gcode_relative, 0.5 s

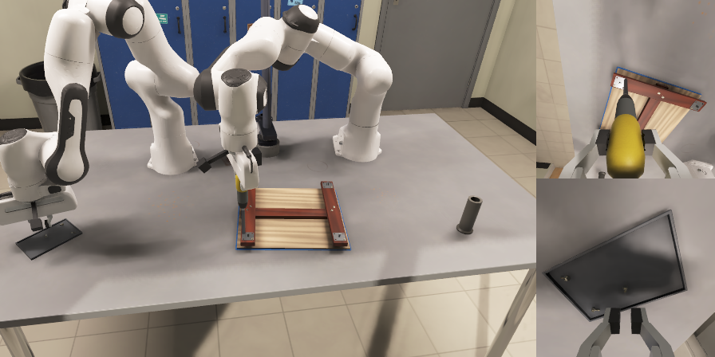R 408 -712 801, 1 0 -100, 27 -96 1, 11. L 517 -153 975, 0 3 -100, -98 -17 0, 34. Camera 1417 -241 1576, -82 14 -55, 16 99 2

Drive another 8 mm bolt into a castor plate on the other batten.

T2 G91 G1 X0.0 Y0.0 Z0.0 A0.0 B0.0 C0.0 S0.3
